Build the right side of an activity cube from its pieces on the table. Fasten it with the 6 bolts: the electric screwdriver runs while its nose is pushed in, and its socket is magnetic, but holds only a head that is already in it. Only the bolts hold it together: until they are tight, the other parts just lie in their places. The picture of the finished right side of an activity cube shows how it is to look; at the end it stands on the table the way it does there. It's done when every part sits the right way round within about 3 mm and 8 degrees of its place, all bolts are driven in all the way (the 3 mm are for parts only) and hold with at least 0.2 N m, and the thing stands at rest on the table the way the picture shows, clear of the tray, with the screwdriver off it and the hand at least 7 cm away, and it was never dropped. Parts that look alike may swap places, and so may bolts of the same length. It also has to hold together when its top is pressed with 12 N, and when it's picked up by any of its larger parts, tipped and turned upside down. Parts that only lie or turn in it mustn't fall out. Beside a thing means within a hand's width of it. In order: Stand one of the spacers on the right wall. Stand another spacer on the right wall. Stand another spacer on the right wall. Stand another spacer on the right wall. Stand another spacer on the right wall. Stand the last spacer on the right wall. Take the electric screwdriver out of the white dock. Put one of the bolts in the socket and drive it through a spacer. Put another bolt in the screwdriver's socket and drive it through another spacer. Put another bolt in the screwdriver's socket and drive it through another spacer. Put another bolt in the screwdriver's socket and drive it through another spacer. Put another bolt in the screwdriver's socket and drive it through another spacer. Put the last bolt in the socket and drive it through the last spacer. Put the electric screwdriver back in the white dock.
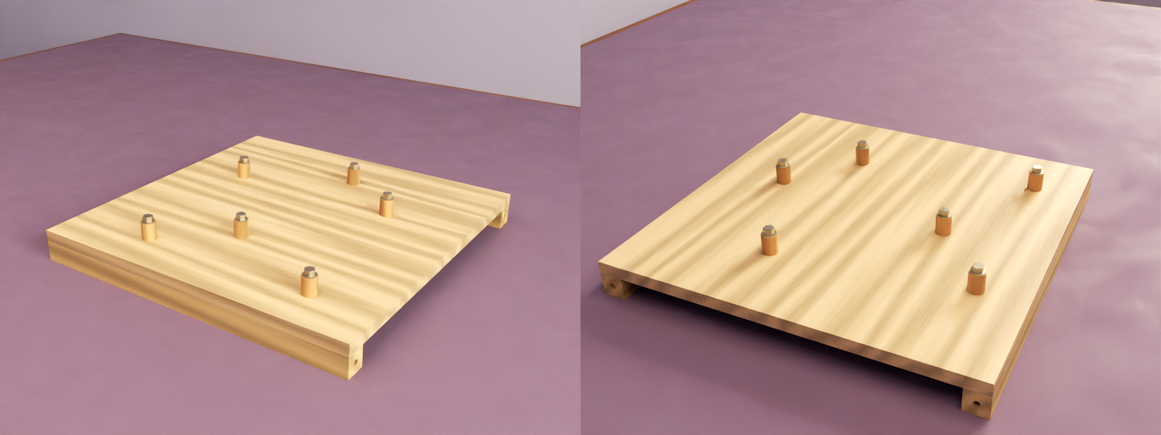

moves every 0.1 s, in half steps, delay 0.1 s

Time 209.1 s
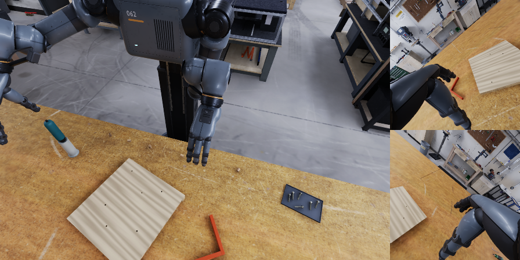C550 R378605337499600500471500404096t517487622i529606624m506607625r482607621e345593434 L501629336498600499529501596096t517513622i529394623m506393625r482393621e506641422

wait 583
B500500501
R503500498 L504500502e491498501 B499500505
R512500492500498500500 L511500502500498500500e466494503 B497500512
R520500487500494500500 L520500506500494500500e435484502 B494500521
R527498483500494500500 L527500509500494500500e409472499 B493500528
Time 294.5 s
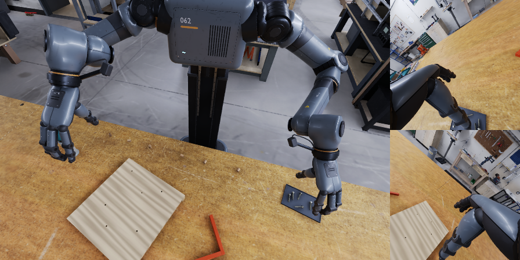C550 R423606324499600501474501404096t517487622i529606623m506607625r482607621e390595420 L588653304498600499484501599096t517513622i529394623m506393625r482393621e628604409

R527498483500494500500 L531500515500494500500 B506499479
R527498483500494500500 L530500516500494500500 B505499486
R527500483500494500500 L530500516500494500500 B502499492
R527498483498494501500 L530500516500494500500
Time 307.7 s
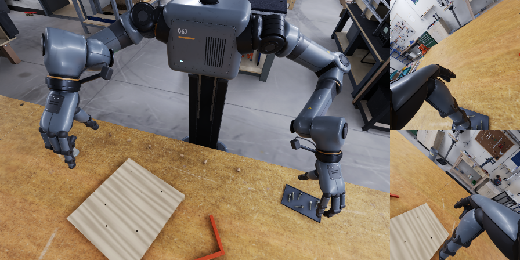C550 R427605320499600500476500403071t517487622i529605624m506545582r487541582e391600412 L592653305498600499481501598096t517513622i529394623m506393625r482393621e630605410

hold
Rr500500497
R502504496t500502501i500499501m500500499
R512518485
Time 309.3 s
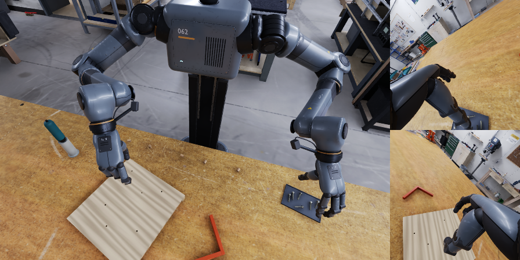C550 R449638320507600504523502403038t517508617i527582615m506544575r487540567e395613417 L592653304498600499481501598096t517513622i529394623m506393625r482393621e630605410

R526538521503464493500t500505494i500495495
R527540523506464494500t500505494
R528540525506466494500t500504496i500495499
R526538526506466494500t500504498
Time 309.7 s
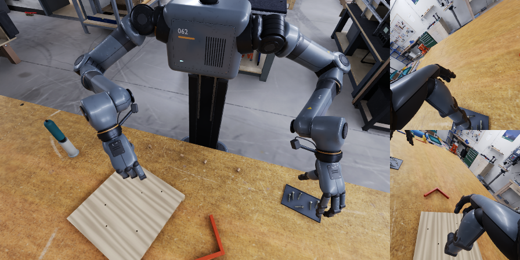C550 R455646325509599509548504413029t518515609i527577609m506544575r487540567e395614418 L592653305498600499481501598096t517513622i529394623m506393625r482393621e630605410

R524536525505464497500t500504499i500496500
R524534525505464497500i500497499
R525534527507464496500t500508498i499492497m500500497r500500497
R526534529507466496500t501515496i499486494
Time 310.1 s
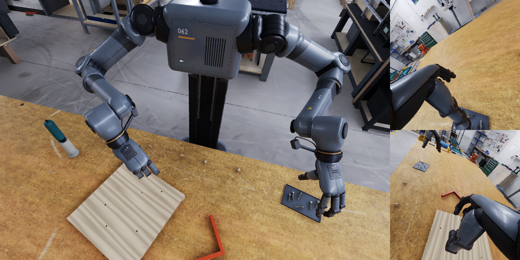C550 R460654331509598515570505429022t518519607i526572609m506544575r487540566e396615417 L592653305498600499481501598096t517513622i529394623m506393625r482393621e630605410

R525534527506466498500t501515496i499487495m500500497r500500497
R524532525506464498500t501514496i499489496m500500497r500500497
R524530525508464497500t500507499i499495500m500500497r500500497
R523530528508466497500t499491503i501510506m500500504r500500504
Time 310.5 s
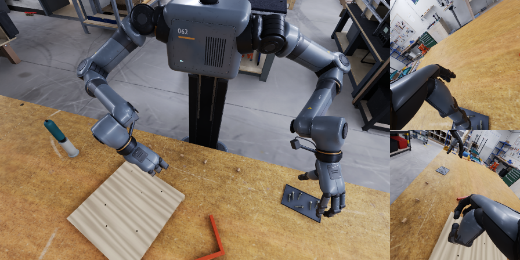C550 R465662337506597522587506450000t519537603i525556603m506544570r487540562e399617413 L592653305498600499481501598096t517513622i529394623m506393625r482393621e630605410

R521530529506466498500t499488505i501511506
R518530529507464500500
R518528529507464500500
R517528527507464500500
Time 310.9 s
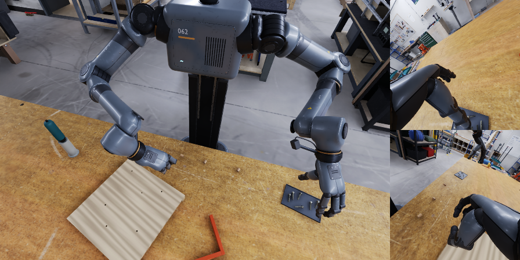C550 R470668343500596528597507476012t518527608i526566609m506544575r487540566e402618409 L592653305498600499481501598096t517513622i529394623m506393625r482393621e630605410

R518532529507466500500
R520534527507466503500
R521534529507464503500
R522532531507464503500
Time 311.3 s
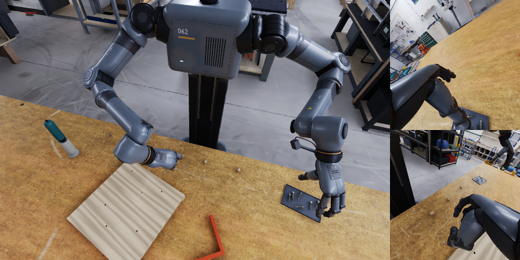C550 R473675350491594532600509502012t518526608i526566609m506544575r487540567e407620404 L592653305498600499481501598096t517513622i529394623m506393625r482393621e630605410

R522530531507466503500
R520528530507466503500
R518528529505464504500
R520526527505464504500
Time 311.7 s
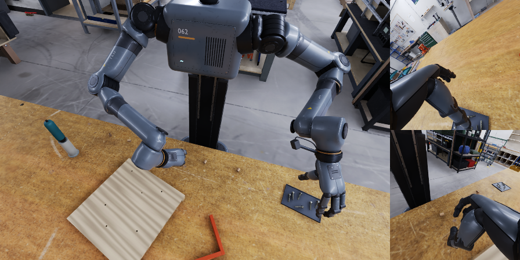C550 R477682357480593532595510529012t518526608i526566609m506544575r487540567e413622399 L592653305498600499481501598096t517513622i529394623m506393625r482393621e630605410

R521528529505466504500
R521530529505466504500
R521530529505464504500
R518528529503466505500
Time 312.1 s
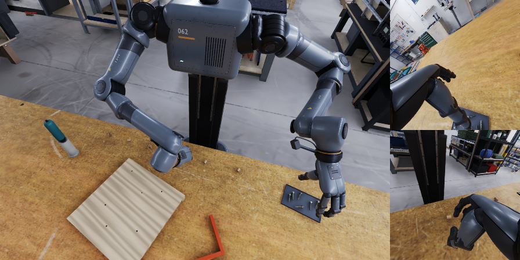C550 R481688363469591529584511554012t518526608i526566609m506544575r487540567e421624394 L592653305498600499481501598096t517513622i529394623m506393625r482393621e630605410

R515524523503472505500
R511522517502482503500
R508520512501492502500
R503512508500498500500
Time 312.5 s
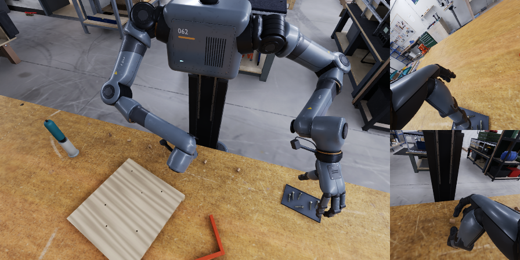C550 R484694367462589525572512568012t518526608i526566609m506544575r487540567e426625392 L592653305498600499481501598096t517513622i529394623m506393625r482393621e630605410

hold
hold
hold
hold
hold
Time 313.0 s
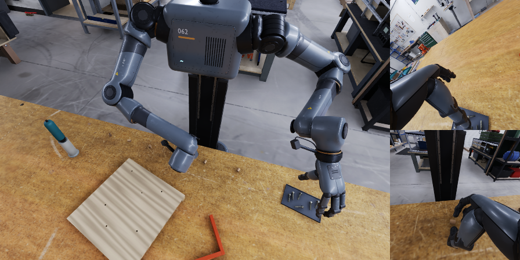C550 R484695368462589525572512568012t518526608i526566609m506544575r487540567e426625393 L592653305498600499481501598096t517513622i529394623m506393625r482393621e630605410

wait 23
R501502502
R503506508
R504510514
R504514514500498500500
R502516511
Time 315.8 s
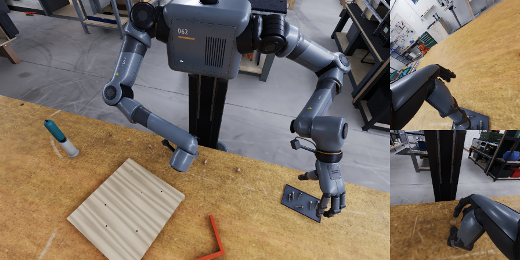C550 R485696369462589525572512568012t518526608i526566609m506544575r487540567e426626393 L592653305498600499481501598096t517513622i529394623m506393625r482393621e630605410

R502516506
R502514503
R501512502
R498510501
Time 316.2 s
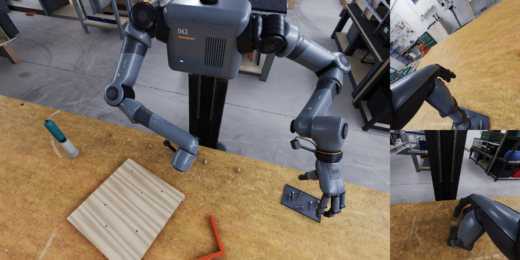C550 R485699371462589525571512569012t518526608i526566609m506544575r487540567e427627394 L592653305498600499481501598096t517513622i529394623m506393625r482393621e630605410

R497508499
R497506499
hold
hold
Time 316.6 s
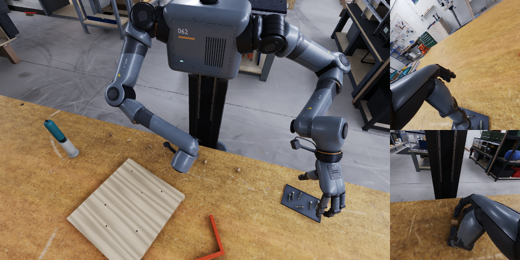C550 R485701371462589524571512569012t518526608i526566609m506544575r487540567e427628394 L592653305498600499481501598096t517513622i529394623m506393625r482393621e630605410

Rt500503500i500497500
Rt500505500i500495500
hold
Rt500499500i500499500
Rt500501499i500498499m500500499r500500499
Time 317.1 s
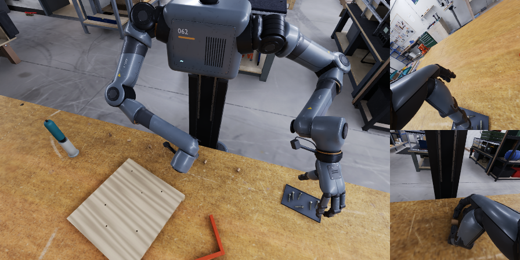C550 R485701371462589524571512569007t518529608i525562609m506544575r487540567e427628394 L592653305498600499481501598096t517513622i529394623m506393625r482393621e630605410

Rt500504498i500496498m500500497r500500497
Rt500506498i499495498
Ri499495498m500500497r500500497
Rt500502500i500498500m500500497r500500497
Rt501503499i500497499m500500497r500500497
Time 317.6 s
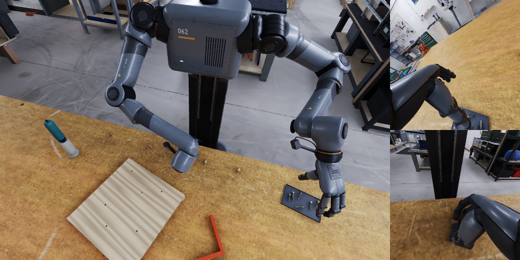C550 R485701371462589524571512569001t518533606i525558607m506544571r487540563e427628394 L592653305498600499481501598096t517513622i529394623m506393625r482393621e630605410

Rm500500497r500500497
Rt501505499i500495499m500500497r500500497
Rm500500497
Rm500500497r500501498
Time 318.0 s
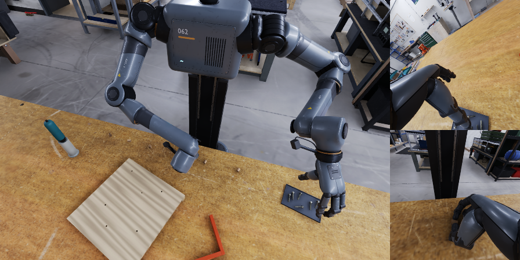C550 R485701371462589524571512569000t518534607i525557608m506544567r487541559e427628394 L592653305498600499481501598096t517513622i529394623m506393625r482393621e630605410

Rt500505498i500494497m500500497
R500502500t500506498m500501498r500501499
R500496500r500501499
R499482498r500501499
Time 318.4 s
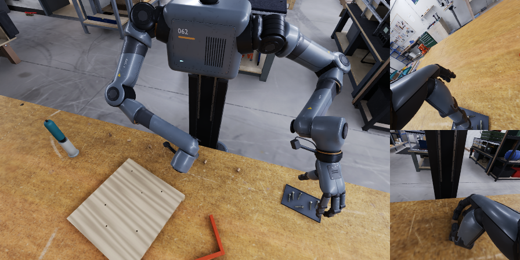C550 R485701371462589524571512569000t518534607i525557608m506544564r487542557e427628394 L592653305498600499481501598096t517513622i529394623m506393625r482393621e630605410

R496472491497502495500r500501499
R489470479492508488500
R485474469488512482500
R482478461483516478500
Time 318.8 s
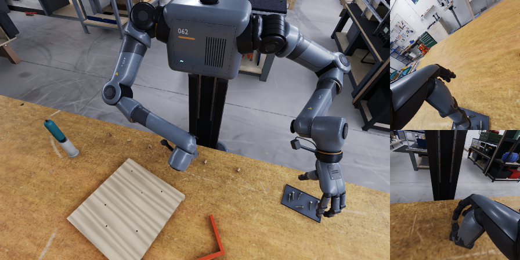C550 R484695367468592522575511566000t517535607i525557608m506545564r486543556e421626396 L592653305498600499481501598096t517513622i529394623m506393625r482393621e630605410

R481480453482518476500
R480480446480518477500e463488519
R475480440480518477500
R471480433478518476500
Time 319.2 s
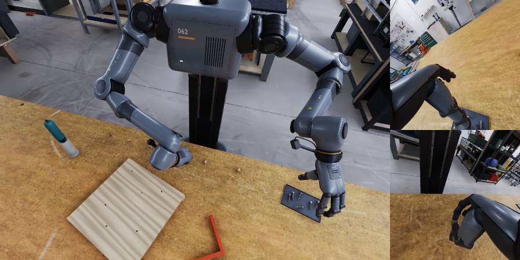C550 R480691356487598511584505554000t517535607i525557608m506545564r486543556e413624400 L592653305498600499481501598096t517513622i529394623m506393625r482393621e630605410

R470478431478518476500
R469476430477516479500
R468476428477516479500
R469480427475518480500
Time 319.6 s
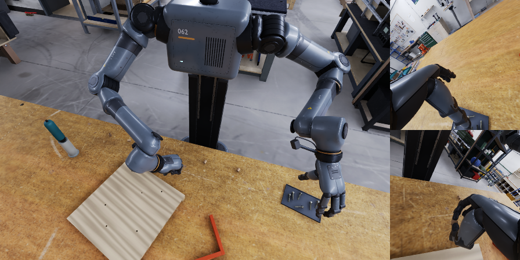C550 R475686340504600495591498542000t517535607i525557608m506545564r486543556e409622404 L592653305498600499481501598096t517513622i529394623m506393625r482393621e630605410

R469484427474518481500
R468486428474518481500t501505498
R465486427474518481500
R465488427473518484500
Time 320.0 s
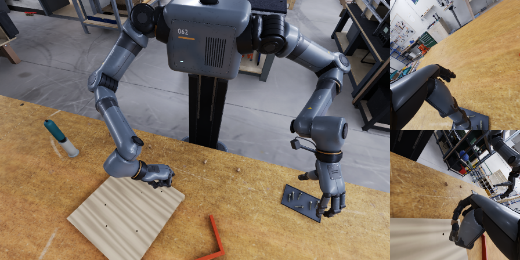C550 R468682323517595475595491530000t517535607i525557608m506545564r486543556e409623405 L592653305498600499481501598096t517513622i529394623m506393625r482393621e630605410

R468490428471518485500
R469490430471518485500
R468492435471518488500
R465494439471518488500
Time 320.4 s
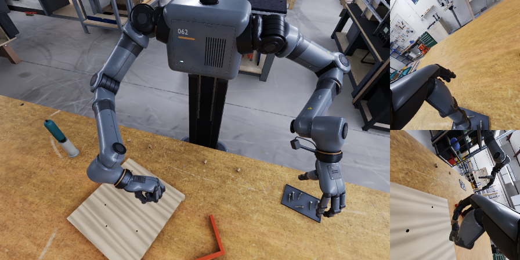C550 R461680306522586454597486520000t517535607i525557608m506545564r486543556e411625406 L592653305498600499481501598096t517513622i529394623m506393625r482393621e630605410

R466498444471518488500e509510503
R469502449469518489500
R471506455470518491500
R473510462471516492500
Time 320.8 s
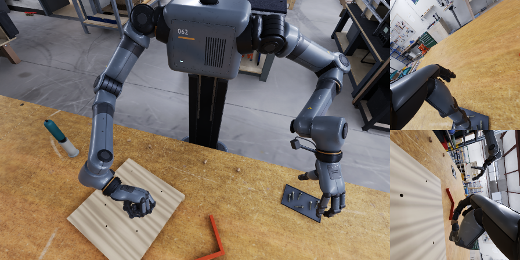C550 R454679293521571433598481510000t517535607i525557608m506545564r486543556e414628406 L592653305498600499481501598096t517513622i529394623m506393625r482393621e630605410

R477514472477514494500
R483522480486508497500
R490520488493504500500
R497510495
